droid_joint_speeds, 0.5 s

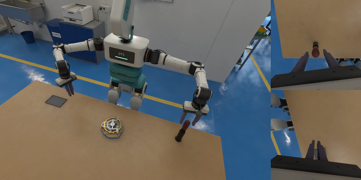R joints 79 59 -74 108 -94 98 -24, 440 -291 153, 0 0 -100, 95 -32 0, 12. L joints 111 78 -103 77 -87 99 8, 423 566 211, 0 0 -100, 16 -99 0, 66. Torso joints 335. Base. Camera 1040 366 954, -71 -18 -68, -32 95 7

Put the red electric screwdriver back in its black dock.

[0.00, 0.00, 0.00, 0.00, 0.00, 0.00, 0.00, 0.91, 0.18, -0.11, 0.16, -0.16, -0.04, 0.34, -0.05, 0.48, 0.000, 0.000, 0.000, 0.000]
